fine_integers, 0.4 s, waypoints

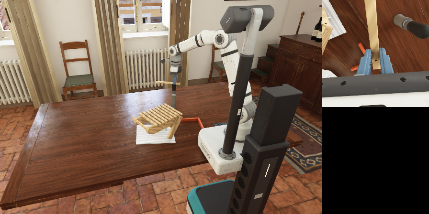R 524 245 267, 0 0 -100, 89 -46 0, 15. Base. Camera -794 689 874, 84 -22 -50, -25 -97 0
52399,24460,26720,-26831,-16325,9,1503,0,0,0

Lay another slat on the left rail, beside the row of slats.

49926,31082,26659,-22586,-21792,40,1108,-2,1,2
